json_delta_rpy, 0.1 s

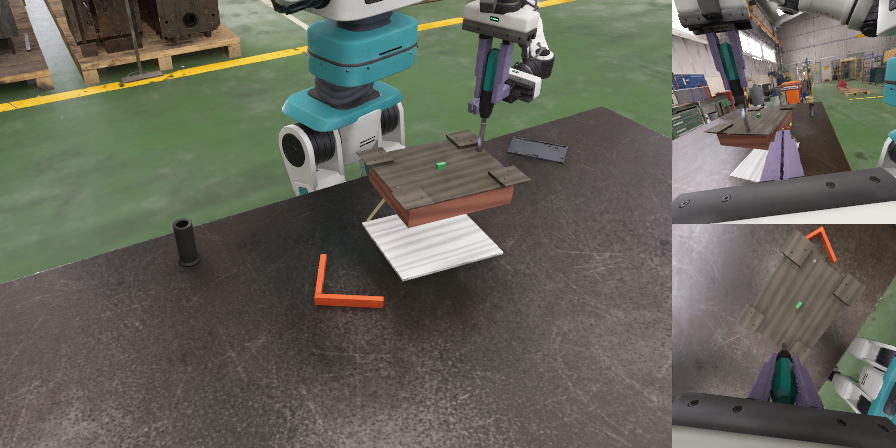R 502 -106 316, 0 0 -100, -99 -12 0, 27. L 399 11 214, 0 -99 -14, -100 0 0, 2. Base. Camera 1111 -1067 802, -60 54 -59, 67 74 0

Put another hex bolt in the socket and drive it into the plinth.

{"right": {"position": {"x": 0.1, "y": 0.0, "z": -1.0}, "grip": 0.00}, "left": {"grip": 0.00}}
